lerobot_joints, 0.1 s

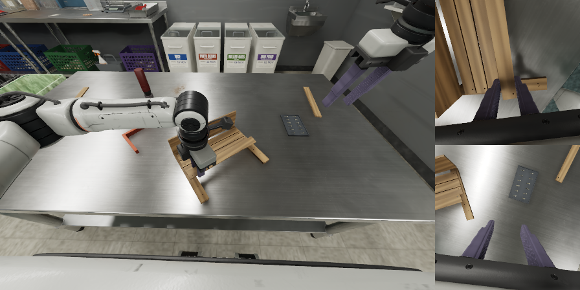R joints 101 57 -77 92 92 -101 26, 515 -330 255, 20 4 -98, 17 -98 0, 56. L joints 82 25 -88 113 77 -95 33, 392 76 62, 9 7 -99, -81 -58 -11, 30. Torso joints 291. Base. Head 2 51. Camera 146 2 494, 63 2 -78, 3 -100 0
{"right_j1.pos": 100.7, "right_j2.pos": 57.3, "right_j3.pos": -76.6, "right_j4.pos": 92.5, "right_j5.pos": 91.7, "right_j6.pos": -101.3, "right_j7.pos": 25.6, "right_grip.pos": 44, "left_j1.pos": 81.5, "left_j2.pos": 25.5, "left_j3.pos": -87.9, "left_j4.pos": 113.0, "left_j5.pos": 76.9, "left_j6.pos": -95.3, "left_j7.pos": 32.7, "left_grip.pos": 24, "t1.pos": 290.9, "forward.pos": 0.0, "left.pos": 0.0, "turn_left.pos": 0.0, "pan.pos": 1.8, "tilt.pos": 50.8}

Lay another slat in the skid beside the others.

{"right_j1.pos": 100.7, "right_j2.pos": 57.3, "right_j3.pos": -76.6, "right_j4.pos": 92.5, "right_j5.pos": 91.7, "right_j6.pos": -101.3, "right_j7.pos": 25.6, "right_grip.pos": 44, "left_j1.pos": 79.8, "left_j2.pos": 25.3, "left_j3.pos": -89.1, "left_j4.pos": 112.5, "left_j5.pos": 74.5, "left_j6.pos": -93.6, "left_j7.pos": 32.0, "left_grip.pos": 19, "t1.pos": 291.0, "forward.pos": 0.0, "left.pos": 0.0, "turn_left.pos": 0.0, "pan.pos": 1.8, "tilt.pos": 50.8}
